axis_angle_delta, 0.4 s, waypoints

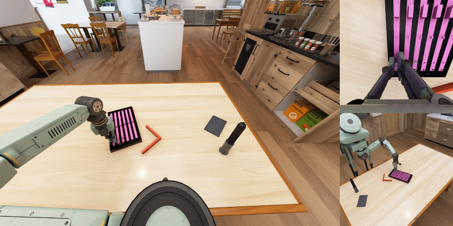R 583 298 37, 1 0 -100, 36 -93 0, 6. Base. Head -2 45. Camera 237 -3 574, 71 -2 -71, -4 -100 0

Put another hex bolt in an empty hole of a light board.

position: 0.0 0.0 0.0; rotation: 0.04 1.00 0.04 0.5; gripper: 0.9
base: 0.0 0.0 0.0
head: -0.2 0.0
